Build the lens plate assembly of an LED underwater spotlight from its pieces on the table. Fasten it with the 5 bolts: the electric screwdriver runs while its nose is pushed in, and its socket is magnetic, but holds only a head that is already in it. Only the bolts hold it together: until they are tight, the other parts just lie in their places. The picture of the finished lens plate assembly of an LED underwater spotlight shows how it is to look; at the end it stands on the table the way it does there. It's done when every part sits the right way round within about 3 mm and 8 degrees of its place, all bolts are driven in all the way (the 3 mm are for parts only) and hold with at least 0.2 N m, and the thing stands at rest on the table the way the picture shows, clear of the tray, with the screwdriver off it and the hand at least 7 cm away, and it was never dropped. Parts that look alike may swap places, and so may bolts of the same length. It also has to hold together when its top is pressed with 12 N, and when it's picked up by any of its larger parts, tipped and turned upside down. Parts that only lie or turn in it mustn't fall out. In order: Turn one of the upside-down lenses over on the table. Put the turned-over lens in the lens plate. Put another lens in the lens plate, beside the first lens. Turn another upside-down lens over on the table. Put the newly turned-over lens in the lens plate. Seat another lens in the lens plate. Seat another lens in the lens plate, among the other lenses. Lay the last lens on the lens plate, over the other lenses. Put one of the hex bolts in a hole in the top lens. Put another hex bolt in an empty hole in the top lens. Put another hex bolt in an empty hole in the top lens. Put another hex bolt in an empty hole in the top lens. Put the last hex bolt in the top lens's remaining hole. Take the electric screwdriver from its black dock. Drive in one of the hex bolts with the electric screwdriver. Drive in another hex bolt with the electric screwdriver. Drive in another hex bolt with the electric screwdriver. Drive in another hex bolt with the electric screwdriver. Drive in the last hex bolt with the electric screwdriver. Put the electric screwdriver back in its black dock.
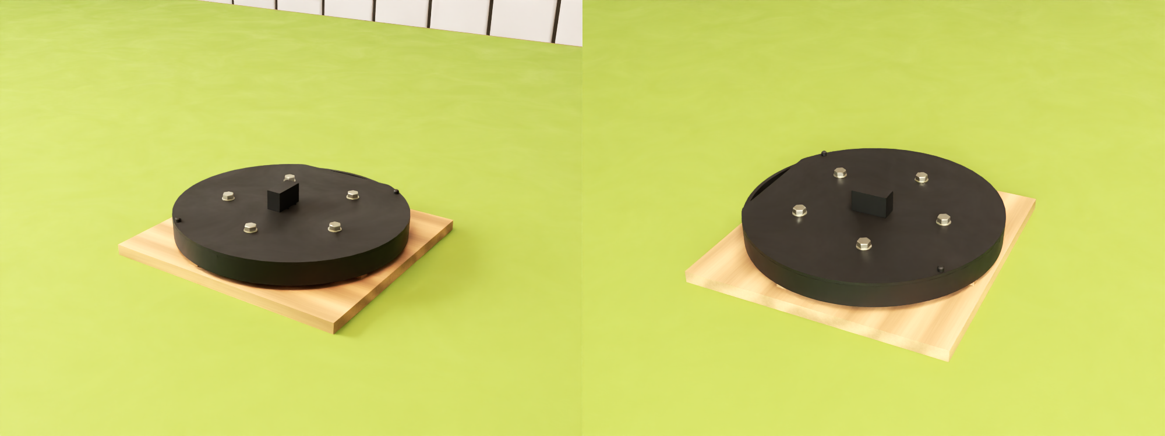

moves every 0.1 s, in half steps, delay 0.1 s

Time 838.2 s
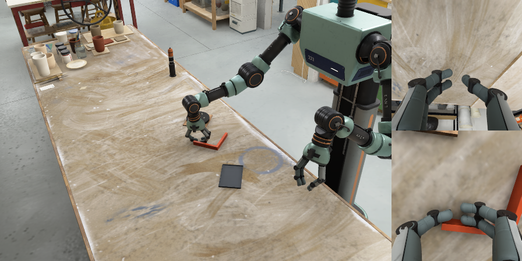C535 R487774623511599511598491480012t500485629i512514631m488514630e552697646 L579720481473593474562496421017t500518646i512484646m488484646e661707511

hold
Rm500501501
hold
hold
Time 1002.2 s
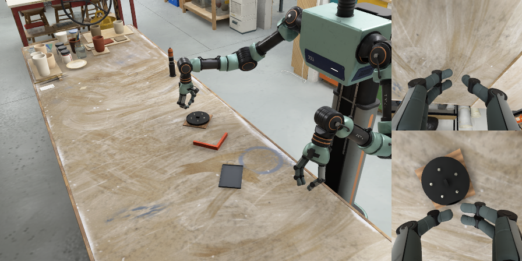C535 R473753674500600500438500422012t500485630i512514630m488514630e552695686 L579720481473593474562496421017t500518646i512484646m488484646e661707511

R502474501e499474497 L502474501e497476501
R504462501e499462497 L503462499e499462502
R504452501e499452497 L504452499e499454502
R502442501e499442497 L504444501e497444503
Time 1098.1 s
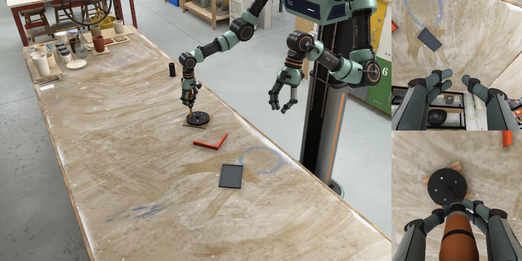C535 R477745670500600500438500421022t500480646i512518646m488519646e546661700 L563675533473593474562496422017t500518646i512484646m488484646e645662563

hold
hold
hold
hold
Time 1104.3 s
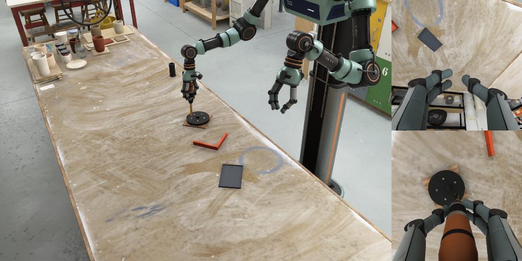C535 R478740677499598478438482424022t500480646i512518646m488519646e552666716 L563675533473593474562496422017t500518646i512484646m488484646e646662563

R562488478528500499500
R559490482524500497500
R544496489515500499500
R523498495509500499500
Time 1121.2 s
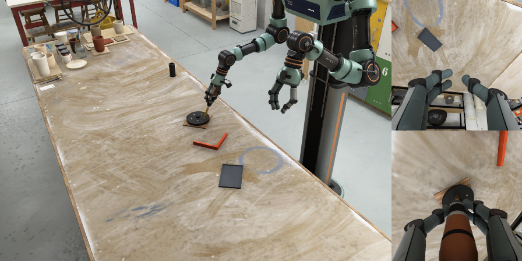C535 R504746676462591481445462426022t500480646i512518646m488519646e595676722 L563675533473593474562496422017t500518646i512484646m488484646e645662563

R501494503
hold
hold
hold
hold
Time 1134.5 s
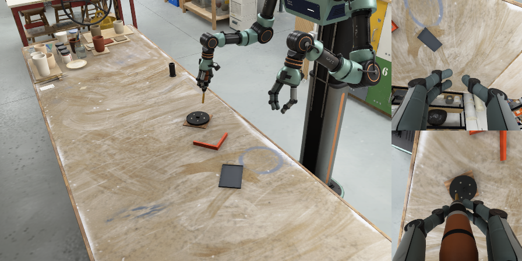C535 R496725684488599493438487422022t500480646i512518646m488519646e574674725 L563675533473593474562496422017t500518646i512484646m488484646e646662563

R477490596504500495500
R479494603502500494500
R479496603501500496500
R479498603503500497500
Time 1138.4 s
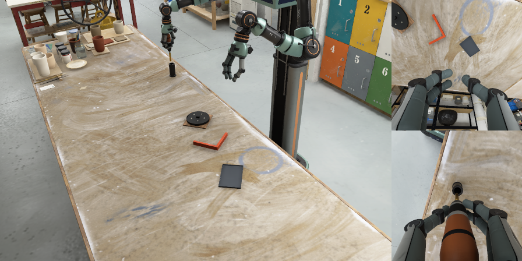C535 R441724820500600499438499422022t500480646i512518646m488519647e519646831 L524675599473593474562496421017t500518646i512484646m488484646e609661626

hold
hold
hold
hold
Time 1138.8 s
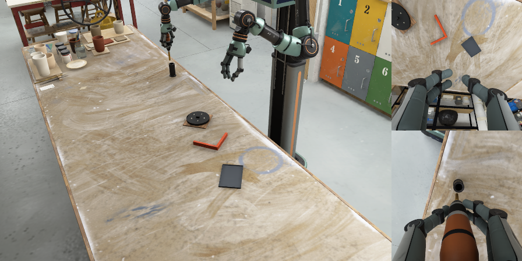C535 R440723821500600500438500422022t500480646i512518646m488519647e517646834 L524675599473593474562496422017t500518646i512484646m488484646e607661629

hold
hold
hold
hold
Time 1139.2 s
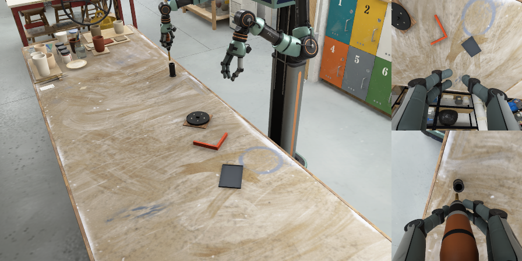C535 R440724822500600499438500422022t500480646i512518646m488519647e517646834 L523675600473593474562496421017t500518646i512484646m488484646e606662630

hold
hold
hold
hold
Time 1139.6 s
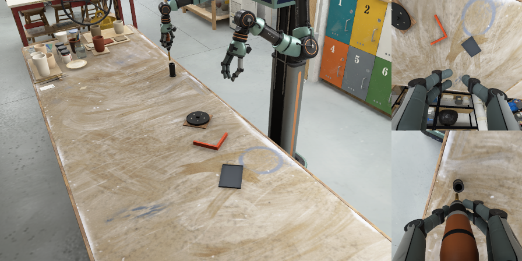C535 R440723821500600500438500422022t500480646i512518646m488519647e517646834 L524675600473593474562496421017t500518646i512484646m488484646e606662630

hold
hold
hold
hold
hold
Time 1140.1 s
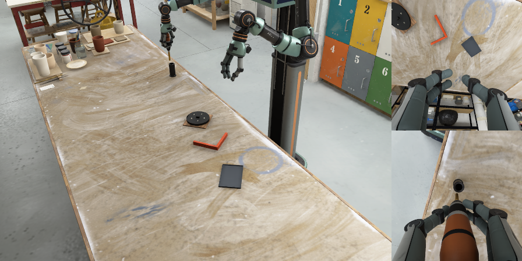C535 R440724821500600500438500422022t500480646i512518646m488519647e517646834 L524675600473593474562496421017t500518646i512484646m488484646e606662630

hold
hold
hold
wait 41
R506498496
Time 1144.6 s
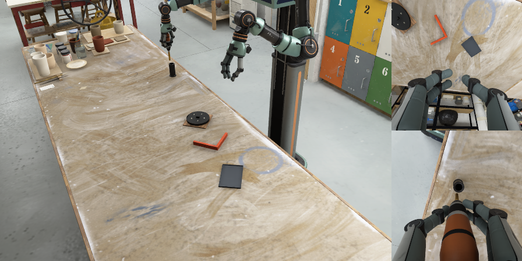C535 R440723821500600500438500422022t500480646i512518646m488519647e517646834 L524675600473593474562496421017t500518646i512484646m488484646e606662630

R507500492
R511504485
R515510480499500502500
R516522478
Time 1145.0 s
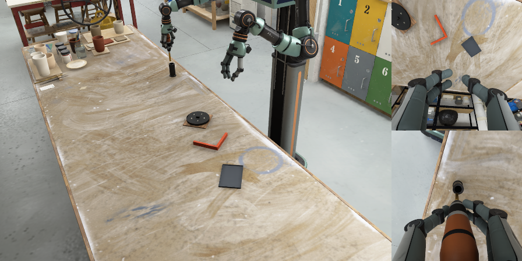C535 R441725819500600500438500422022t500480646i512518646m488519647e517646834 L524675600473593474562496421017t500518646i512484646m488484646e606662630

R514534484
R508548490
R504558495
R503556497
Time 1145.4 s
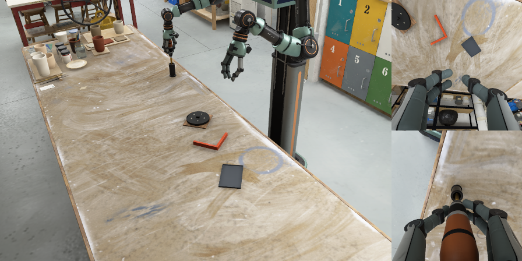C535 R443734816499600499438499422022t500480646i512518646m488519647e519651830 L524675600473593474562496421017t500518646i512484646m488484646e606662630

R503548499
R503538499
R502528501
R504518501
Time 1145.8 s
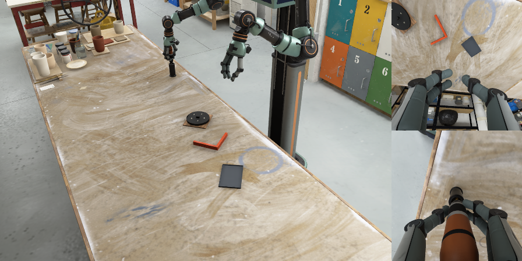C535 R443744816500600499438499422022t500480646i512518646m488519647e517656823 L523675600473593474562496421017t500518646i512484646m488484646e606662630

R502510501
R502502501
hold
hold
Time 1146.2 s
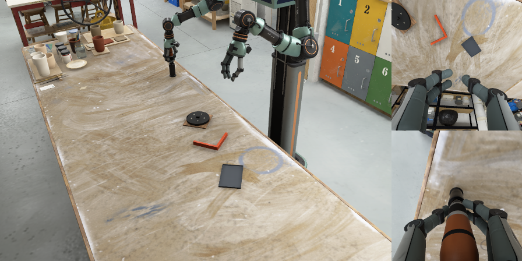C535 R443747816499600499438499422022t500480646i512518646m488519647e517657820 L524675600473593474562496421017t500518646i512484646m488484646e606662630

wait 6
R503500499
R501502498
R503504499
R502502501
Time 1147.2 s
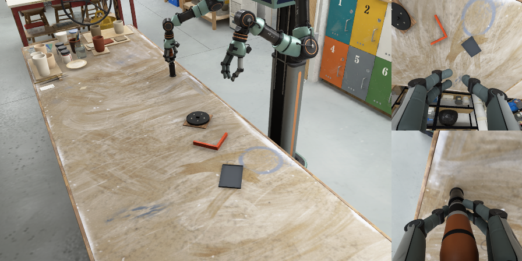C535 R443747816499600499438499422022t500480646i512518646m488519647e516657820 L524675600473593474562496421017t500518646i512484646m488484646e606662630

R502504501
R502496501
hold
hold
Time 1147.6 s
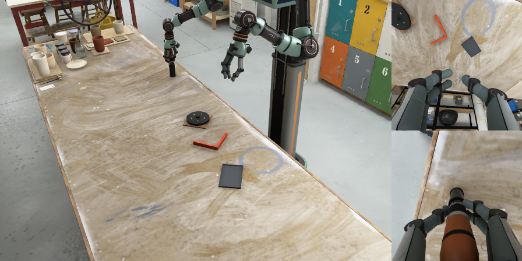C535 R443748816499600499438499422022t500480646i512518646m488519646e516657819 L524675600473593474562496421017t500518646i512484646m488484646e606662630

hold
hold
hold
hold
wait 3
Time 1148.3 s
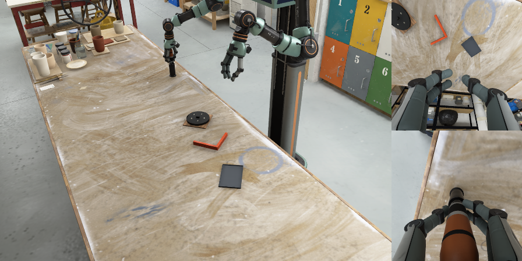C535 R443748816499600499438499422022t500480646i512518646m488519646e516657820 L524675600473593474562496421017t500518646i512484646m488484646e606662630

R501498498t500515494i500490496m500487495
Rt500501500i500499500m500499500
Rt500499500i500501500m500501500
Rt500498500i500503500m500503500
Rt500497500i500504500m500504500
Rt500494499i500508500m500507500
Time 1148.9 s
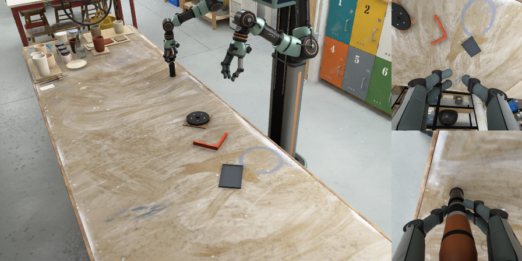C535 R443748816499600499438499422026t500477646i512520646m488521647e516657819 L524675600473593474562496421017t500518646i512484646m488484646e606662630

Rt500485499i500515500m500515500
Rt500485499i500515500m500515499
R504498501t500490500m500511500
Rm500505500
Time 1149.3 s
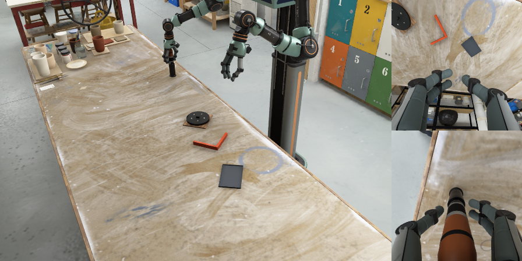C535 R443748816499600499438499422051t500464645i512533646m488533647e516657819 L524675600473593474562496421017t500518646i512484646m488484646e606662630

hold
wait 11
R502496501
R502494501
R502488501
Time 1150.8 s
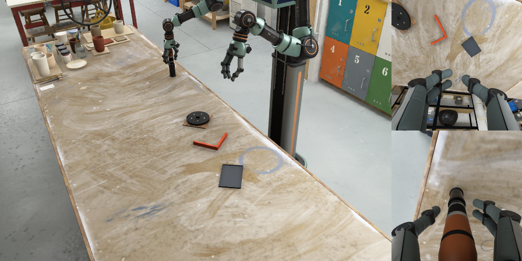C535 R443748816499600499438499422060t500460646i512538646m488538647e516657819 L524675600473593474562496421017t500518646i512484646m488484646e606662630

R502480501
R502468501
R504454501
R502438501
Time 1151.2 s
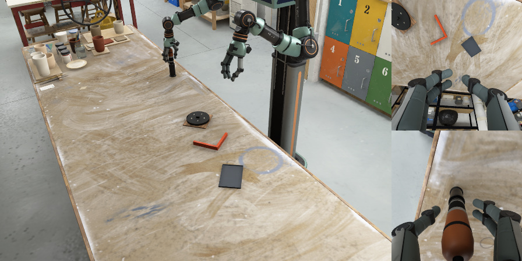C535 R443744816499600499438499422060t500460646i512538646m488538647e517656822 L524675600473593474562496421017t500518646i512484646m488484646e606662630

R503428503
R504418501
R504412499
R503418497
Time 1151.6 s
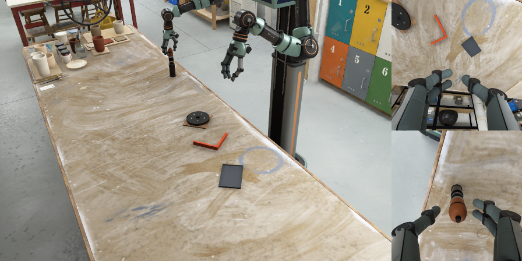C535 R443730817499600500438499422060t500460646i512538646m488538647e519650831 L524675600473593474562496421017t500518646i512484646m488484646e606662630

R501428498
R501444498
R498462499
R500478500
